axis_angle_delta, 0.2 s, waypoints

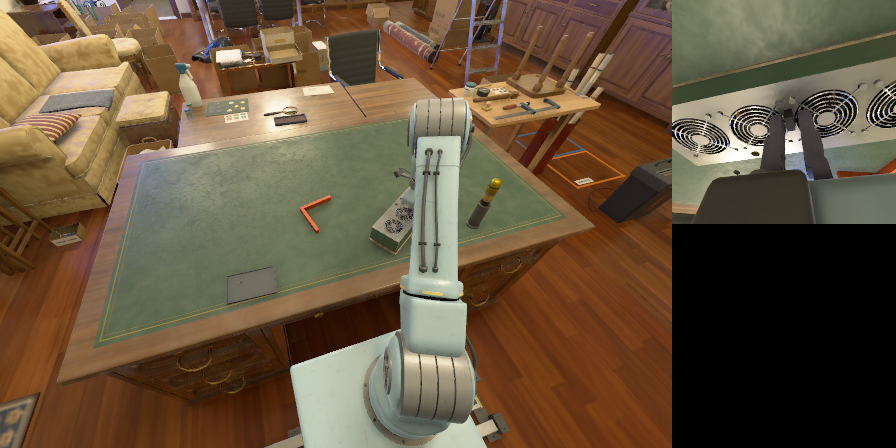R 561 -295 844, 0 1 -100, -56 83 1, 14. Base. Camera 14 161 1523, 62 -20 -76, -30 -95 0

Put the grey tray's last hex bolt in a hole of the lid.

position: 0.1 0.0 0.9; rotation: 0.22 0.36 -0.91 0.2
base: 0.0 0.1 0.0
